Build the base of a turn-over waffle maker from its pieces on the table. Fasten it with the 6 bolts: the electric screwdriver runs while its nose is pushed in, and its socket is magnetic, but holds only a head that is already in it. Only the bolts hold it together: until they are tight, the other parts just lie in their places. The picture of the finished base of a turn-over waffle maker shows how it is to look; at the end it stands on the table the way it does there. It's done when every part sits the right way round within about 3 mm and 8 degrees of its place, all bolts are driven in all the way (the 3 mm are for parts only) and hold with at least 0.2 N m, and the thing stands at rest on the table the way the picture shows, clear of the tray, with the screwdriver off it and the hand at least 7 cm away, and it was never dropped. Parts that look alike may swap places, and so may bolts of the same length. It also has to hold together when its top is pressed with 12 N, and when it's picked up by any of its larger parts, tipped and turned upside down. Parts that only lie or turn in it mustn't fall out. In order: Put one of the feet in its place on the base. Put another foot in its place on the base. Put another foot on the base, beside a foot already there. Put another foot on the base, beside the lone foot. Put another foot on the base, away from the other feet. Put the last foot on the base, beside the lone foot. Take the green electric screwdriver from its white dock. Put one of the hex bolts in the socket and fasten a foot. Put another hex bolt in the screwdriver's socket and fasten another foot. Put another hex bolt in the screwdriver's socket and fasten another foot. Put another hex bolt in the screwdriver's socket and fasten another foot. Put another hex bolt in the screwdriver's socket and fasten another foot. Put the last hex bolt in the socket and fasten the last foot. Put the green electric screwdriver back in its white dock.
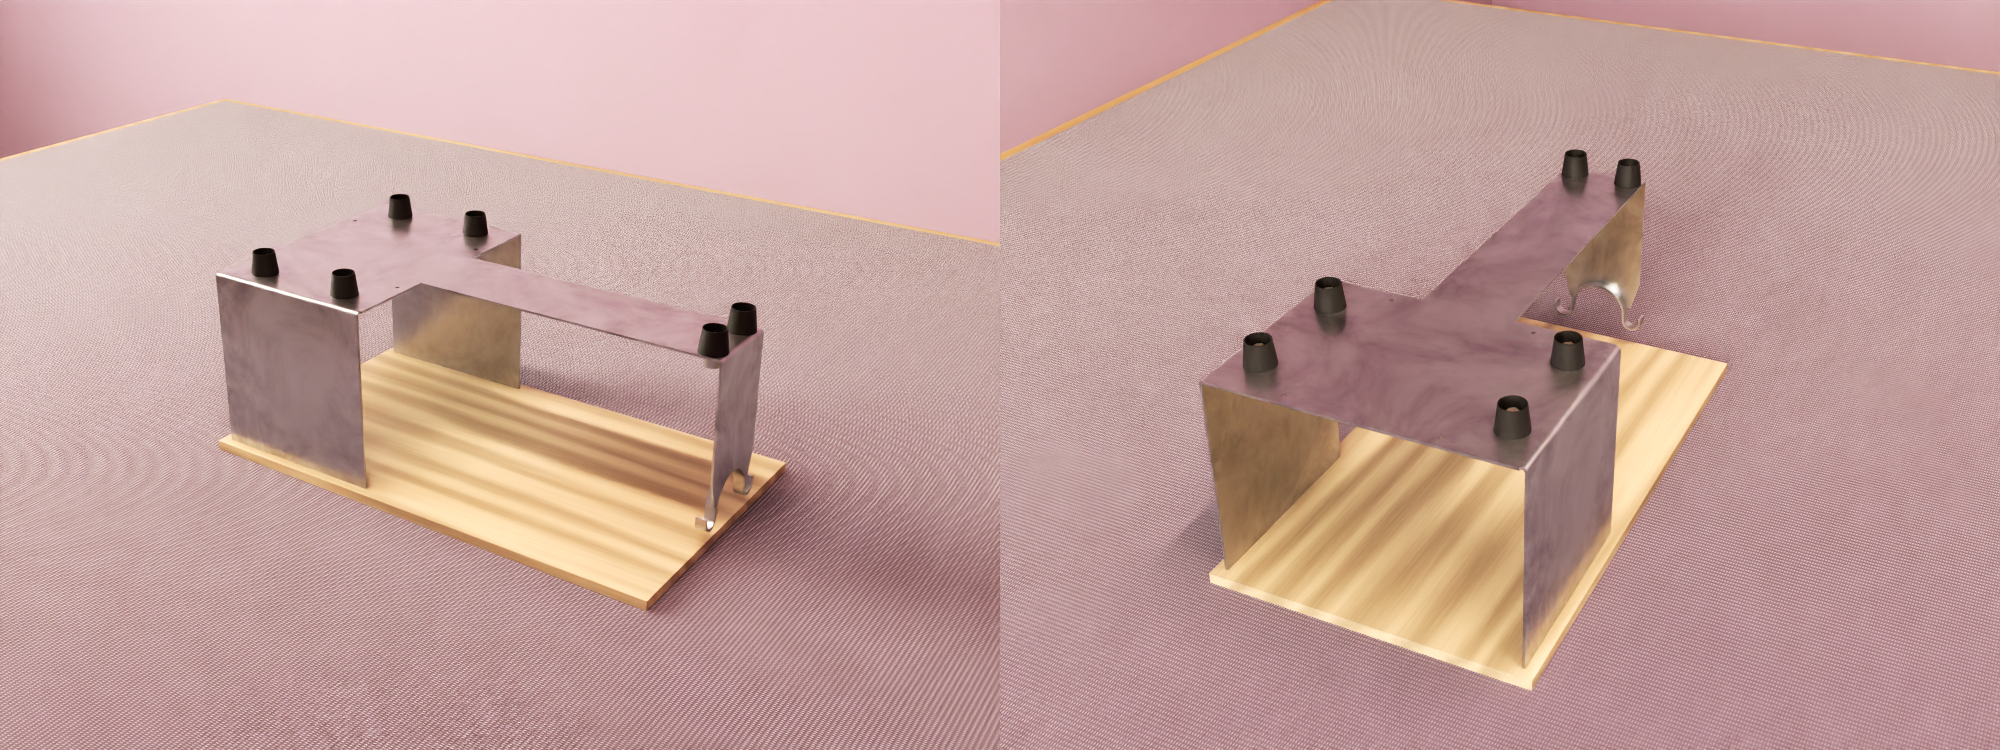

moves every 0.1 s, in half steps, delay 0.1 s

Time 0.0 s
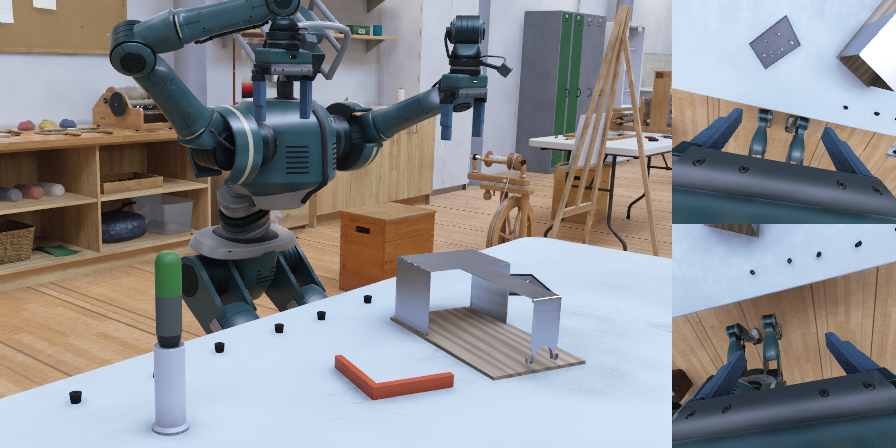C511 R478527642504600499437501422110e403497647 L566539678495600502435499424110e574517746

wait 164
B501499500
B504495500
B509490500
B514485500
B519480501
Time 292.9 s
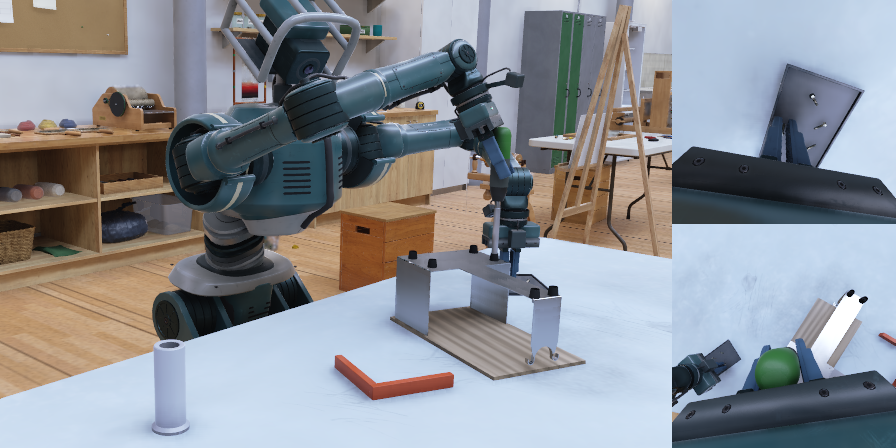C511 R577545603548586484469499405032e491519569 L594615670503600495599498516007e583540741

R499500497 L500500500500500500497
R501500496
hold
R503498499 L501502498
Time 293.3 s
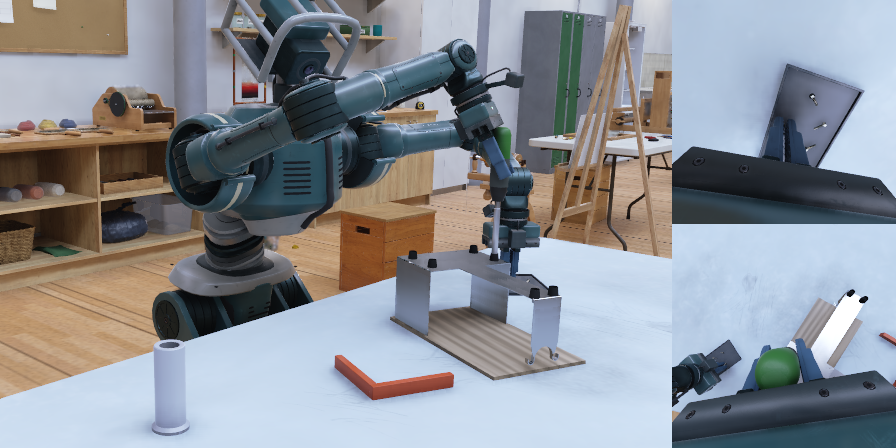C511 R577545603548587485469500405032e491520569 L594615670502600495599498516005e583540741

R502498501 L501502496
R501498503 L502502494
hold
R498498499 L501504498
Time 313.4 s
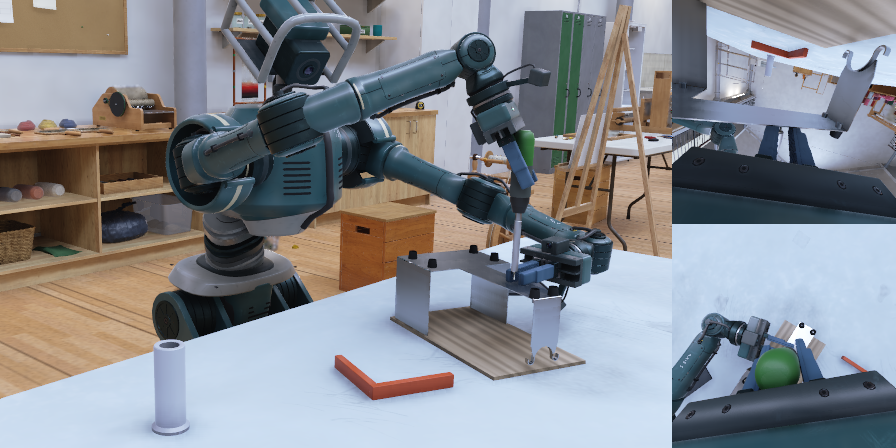C511 R578543565547587485469500405032e482524559 L572583564424500435565501424014e576569663

R499470502 L513480532501502485500
R497470503 L517472550499502477500
R494478506 L523474566498502466500e549462581
R483484520501496498500 L525482584497506459500
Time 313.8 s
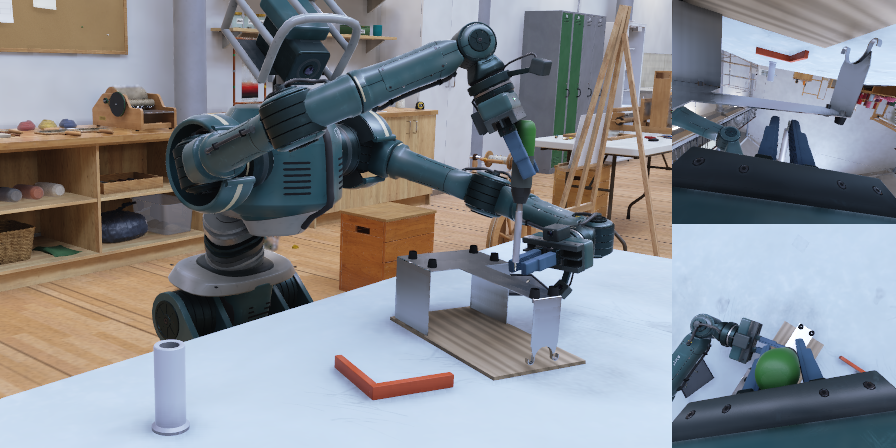C511 R578539565547587484469499405032e483522561 L574580569423506436564497423015e582566672

R467484536501494498500 L523490598498510453500
R451488553500490500500 L520498605499512451500
R438494568499488502500 L525500605499514451500
R432498574500486500500 L525504603501516452500e513456584
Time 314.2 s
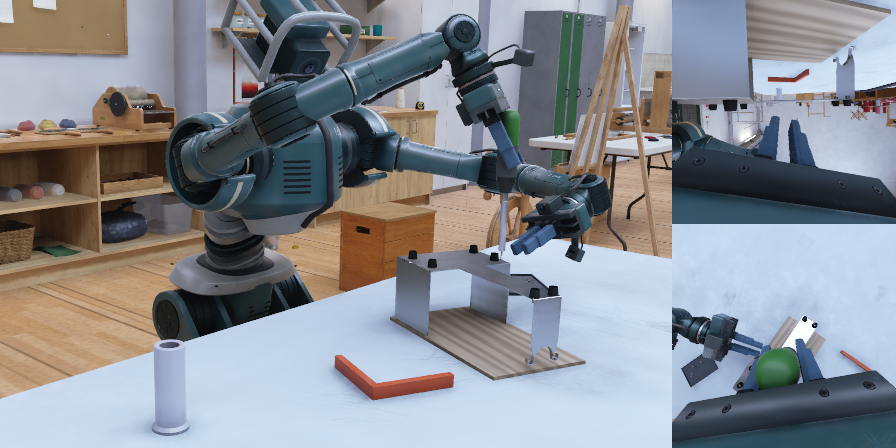C511 R573536571549586486472500404032e478520558 L579577588426529439556476421015e590557693

R432498579502484501500 L525504603501518452500
R430496580501484503500 L525508605503522453500
R428494580499486502500 L525512605505524453500
R430502572500486500500 L527514605506524456500
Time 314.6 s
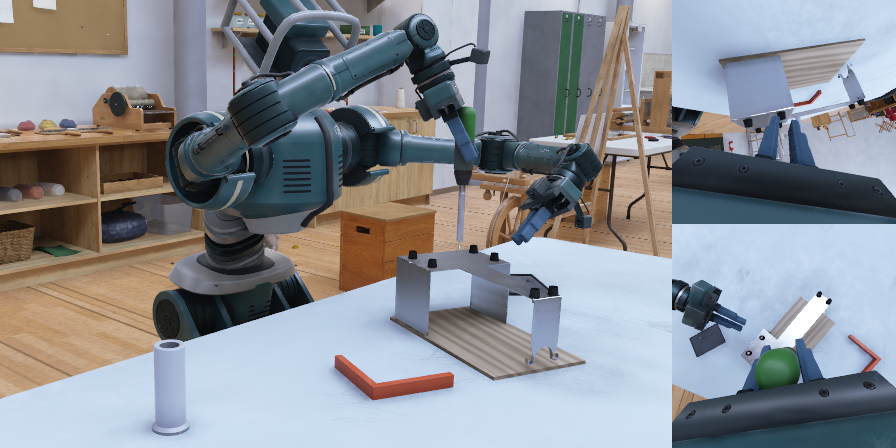C511 R556535589550586492484499401032e471519554 L585578613436558449531458415015e592549712

R436512561502488501500 L529516604506526456500
R451520547502490501500 L529522604507528458500
R468522534499492502500 L527524604509530459500
R484518518 L527528604511530459500
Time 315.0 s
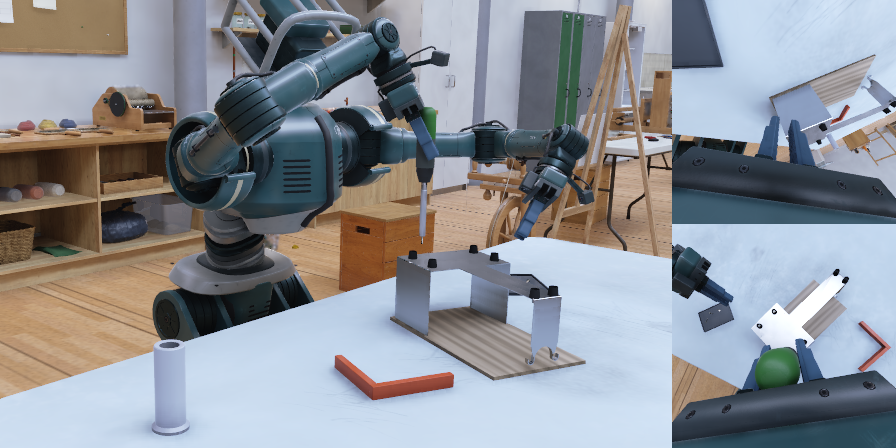C511 R544537602550586496492499400032e467519552 L590581633449576460504456410015e589546727

R496512507 L530534602513532460500
L528540602514532463500
R502502501 L525544598516532465500
L523552590517532468500
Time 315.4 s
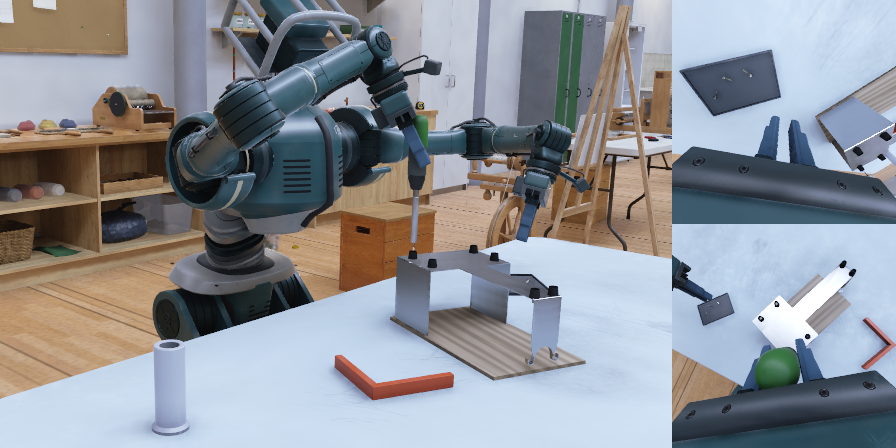C511 R541540605550587496495499400032e467520552 L596587655467591477471467410015e584546740

L523562577519532468500
L519562559519528475500
L514552540515522480500
L509538524509514486500
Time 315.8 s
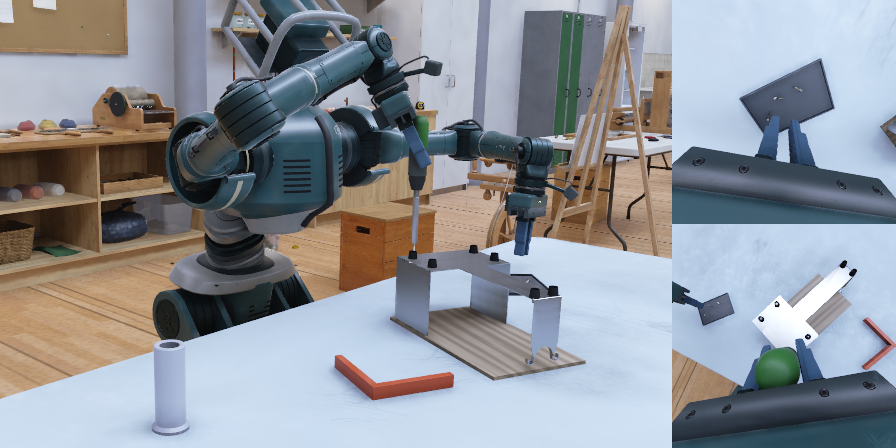C511 R541541605550587497495499400032e467520552 L601601675488599496443490418015e579547749

L502526513504508493500
L500514506503502497500
hold
hold
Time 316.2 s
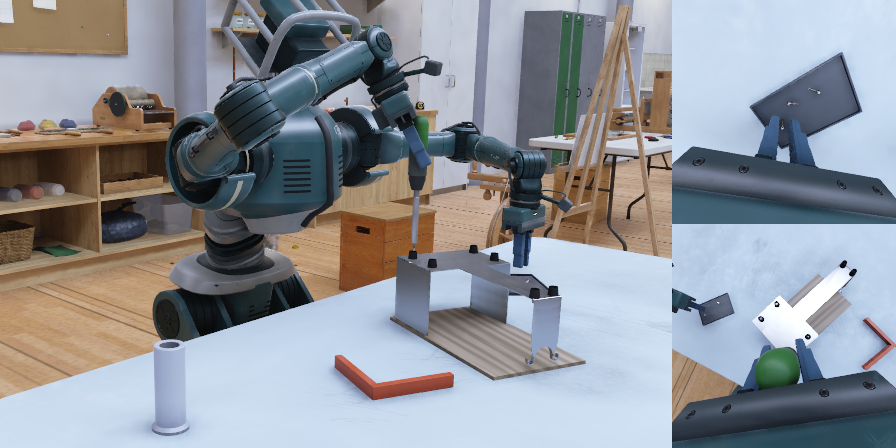C511 R541541605550587496495499400032e467520552 L602607678495600502437498422015e578548750

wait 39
R497500501
R497502503
R497502501
R500502500
